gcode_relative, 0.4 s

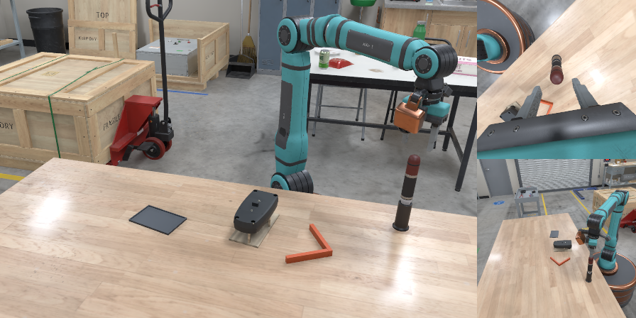R 421 379 278, 1 -1 -100, 44 90 0, 60. Camera 1648 191 787, -87 -23 -44, -26 97 1

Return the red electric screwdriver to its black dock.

M2
